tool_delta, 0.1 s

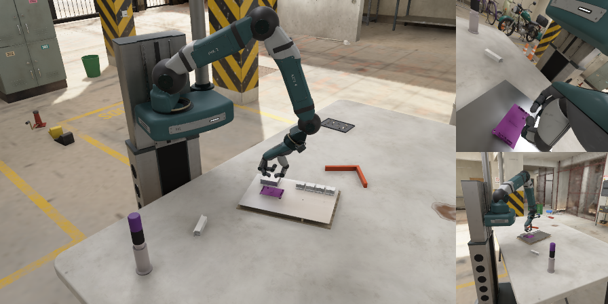R 128 742 1159, -4 99 -17, -94 2 34, 3, tips 18 34 106, 19 60 107, 7 43 74. Base. Camera 815, -2 48 88, 100 4 0

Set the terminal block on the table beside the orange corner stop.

R501500495500500500499t500500500i500500500m500500500 B500500500
